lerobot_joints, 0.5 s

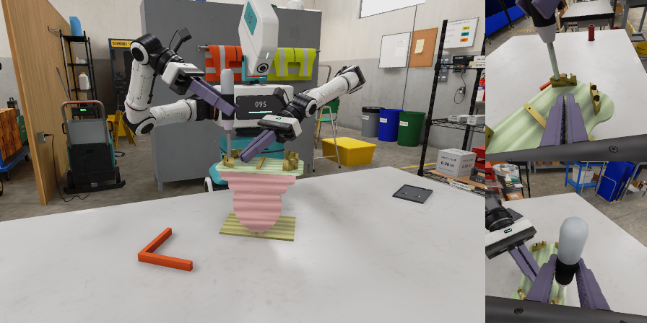R joints 82 48 -36 76 -77 88 -30, 589 -238 330, 41 72 -55, 87 -50 0, 32. L joints 113 10 -114 84 -48 14 -19, 553 -189 195, 30 -82 -49, -94 -35 0, 4. Torso joints 217. Base. Camera 1328 -427 409, -92 27 -27, 29 96 0
{"right_j1.pos": 82.4, "right_j2.pos": 48.5, "right_j3.pos": -36.2, "right_j4.pos": 75.6, "right_j5.pos": -76.6, "right_j6.pos": 87.6, "right_j7.pos": -30.5, "right_grip.pos": 25, "left_j1.pos": 112.9, "left_j2.pos": 10.3, "left_j3.pos": -114.2, "left_j4.pos": 83.9, "left_j5.pos": -47.9, "left_j6.pos": 14.0, "left_j7.pos": -18.6, "left_grip.pos": 4, "t1.pos": 217.1, "forward.pos": 0.0, "left.pos": 0.0, "turn_left.pos": 0.0}

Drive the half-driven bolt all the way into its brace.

{"right_j1.pos": 81.7, "right_j2.pos": 48.4, "right_j3.pos": -36.5, "right_j4.pos": 75.4, "right_j5.pos": -76.7, "right_j6.pos": 87.5, "right_j7.pos": -30.7, "right_grip.pos": 0, "left_j1.pos": 112.5, "left_j2.pos": 9.9, "left_j3.pos": -114.3, "left_j4.pos": 83.4, "left_j5.pos": -47.8, "left_j6.pos": 14.9, "left_j7.pos": -18.7, "left_grip.pos": 6, "t1.pos": 216.5, "forward.pos": 0.0, "left.pos": 0.0, "turn_left.pos": 0.0}
